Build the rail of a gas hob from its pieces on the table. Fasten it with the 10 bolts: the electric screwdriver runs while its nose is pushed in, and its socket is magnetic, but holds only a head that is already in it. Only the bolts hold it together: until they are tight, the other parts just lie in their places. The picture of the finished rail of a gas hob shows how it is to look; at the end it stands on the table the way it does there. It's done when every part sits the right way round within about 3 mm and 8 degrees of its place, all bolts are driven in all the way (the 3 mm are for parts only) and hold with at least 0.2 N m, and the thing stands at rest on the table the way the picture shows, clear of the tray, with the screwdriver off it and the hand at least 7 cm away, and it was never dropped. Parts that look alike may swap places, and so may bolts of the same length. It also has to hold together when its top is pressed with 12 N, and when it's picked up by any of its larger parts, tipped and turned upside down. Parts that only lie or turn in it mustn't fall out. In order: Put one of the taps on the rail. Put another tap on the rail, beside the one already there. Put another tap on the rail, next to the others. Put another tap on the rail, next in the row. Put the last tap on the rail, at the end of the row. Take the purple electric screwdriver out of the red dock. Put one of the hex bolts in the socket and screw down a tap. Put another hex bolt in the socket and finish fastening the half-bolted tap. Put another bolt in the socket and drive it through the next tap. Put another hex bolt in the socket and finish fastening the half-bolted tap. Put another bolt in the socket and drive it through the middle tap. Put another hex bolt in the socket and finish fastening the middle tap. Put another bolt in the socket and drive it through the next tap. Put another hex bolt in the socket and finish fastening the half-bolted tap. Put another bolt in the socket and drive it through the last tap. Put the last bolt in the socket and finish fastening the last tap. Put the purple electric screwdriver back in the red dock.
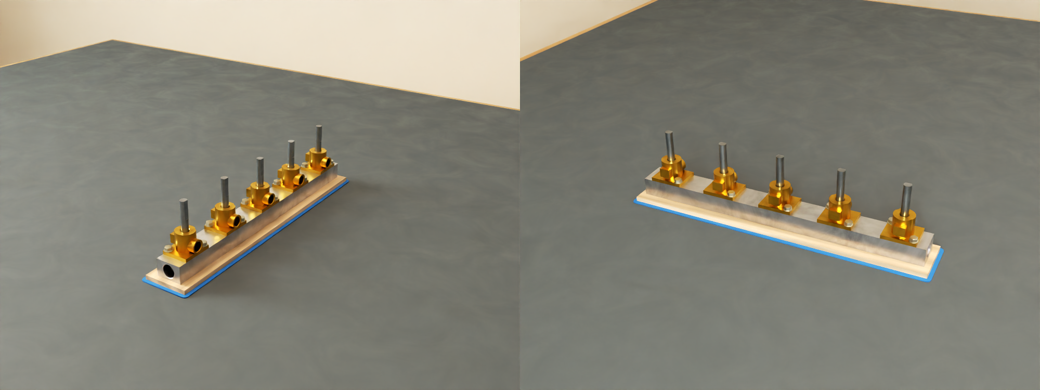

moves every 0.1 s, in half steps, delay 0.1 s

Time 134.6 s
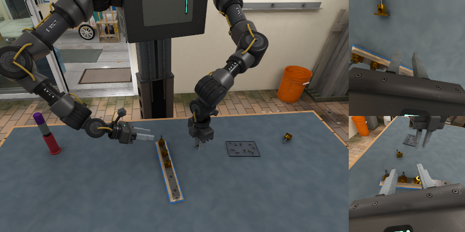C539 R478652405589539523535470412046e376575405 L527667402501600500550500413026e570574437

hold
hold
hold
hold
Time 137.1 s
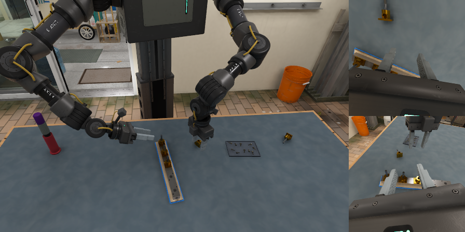C539 R478652405589539523535470412046e376575405 L528670410501600500553499415050e574578440

L513532578500490500500
L511530573499490502500
L509526561499492502500
L506520545502494501500
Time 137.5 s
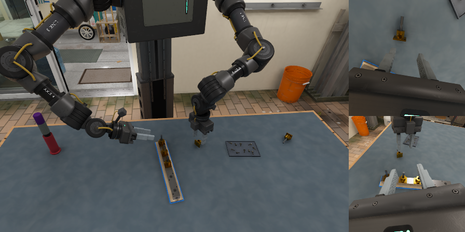C539 R478652405589539523536470412046e376575405 L530675422500600499558499418050e580583445

L505514532502496501500
L504508519
hold
hold
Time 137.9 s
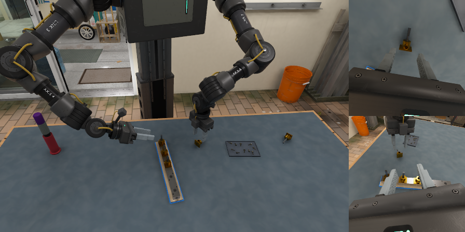C539 R478652405589539523535470412046e376575405 L531677428500600500560500420050e583587449

hold
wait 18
L500508500500498500500
L499518502500494500500
L497532501500492500500
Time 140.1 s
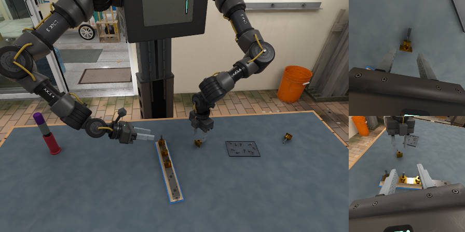C539 R478652405589539523535470412046e376575405 L531678428500600500560500420050e583587449

L497538501500492500500
L500542500
L500540500
L501534498
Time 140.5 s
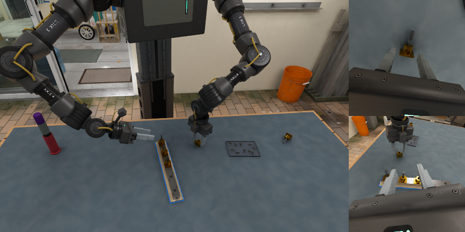C539 R478652405589539523535470412046e376575405 L530687428500600500564500423050e580592452

L500524500e491506501
L500514500
L500506500
hold
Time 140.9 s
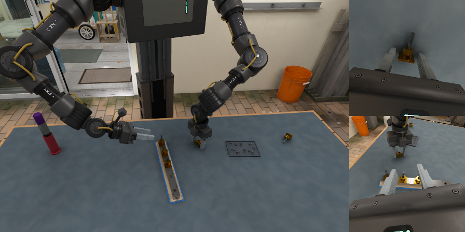C539 R478652405589539523535470412046e376575405 L530690428500600500564500423050e579593452

L502500501500500500460
L500500500500500500460
L500500500500500500460
L500500500500500500464
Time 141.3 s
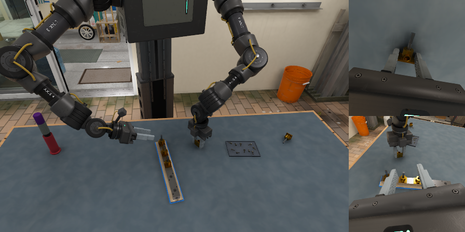C539 R478652405589539523536470412046e376575405 L530691428500600500564500423034e579593452

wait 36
R500500500500500500480 L500498500
R506498502502500505500 L500484500
R513498505507500509500 L499466502500502500500
R526494510512500518500 L494448498499518504500
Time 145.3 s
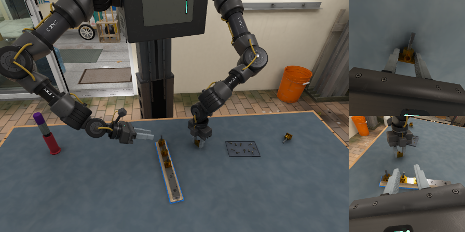C539 R479652405589540523536471411026e376575405 L530690428500600500564500423035e579592452

R535492514516502525500 L489442496496538505500
R540490513517502528500 L484450492495558509500
R537492514517504528500 L481466493494568510500
R534492513513504527500 L480476490491574512500
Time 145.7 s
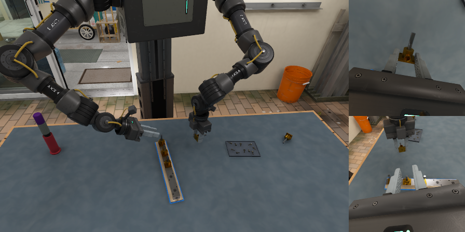C539 R486651408581551527538487409026e382573399 L528679427496600498539500408035e584586449

R528492511510502523500 L479480488487574512500e515470489
R521494508509502516500 L478484489485574511500
R515496506506502511500 L480486490484574509500
L480486490482574508500
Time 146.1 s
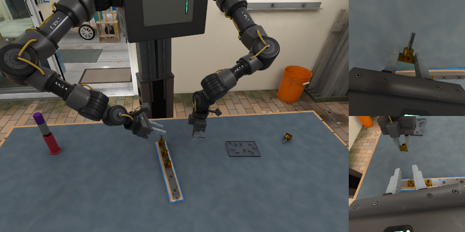C539 R491649410574560529537499407026e387571396 L524675425486599494490493401035e587580447

R502498501 L478486489482574508500
L480486490480572507500
L478486489478574507500e510476491
L480486490476574506500
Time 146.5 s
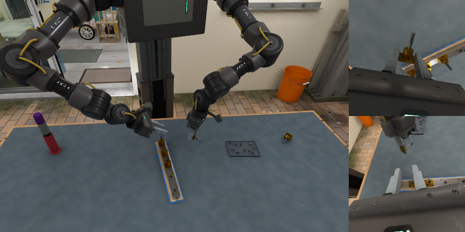C539 R491649410573561529537500407026e388571395 L520673423479597491449481416035e588577446

L478484489474574507500
L478484489472570506500
L480486490471570504500e505476491
L481486488469570503500
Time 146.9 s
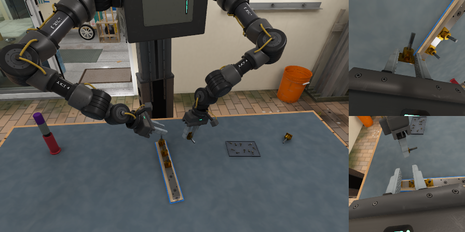C539 R491649410573561529537500407026e388571395 L516670421469594488417467455035e590573444

L480486490469570503500
L478484489466570504500
L479486492465568502500
L480484490463566501500
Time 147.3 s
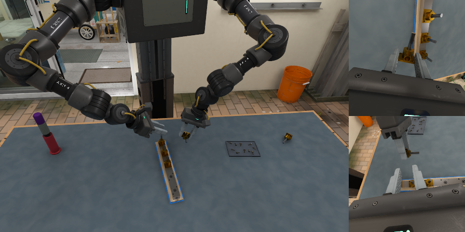C539 R491649410573561529537500407026e388571395 L512668419461591484408461506035e590569443

L480484490461566500500e506496502
L480486490459566501500
L479486492457564501500e510506508
L482486491458562499500e510508508
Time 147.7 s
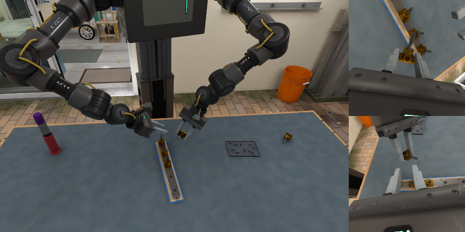C539 R491649410573561529537500407026e388571395 L508665417452585481425471560035e591568443

L482486491460556498500
L487488491467546498500
L488490493470540499500e502500501
L491492496477530500500e506510507
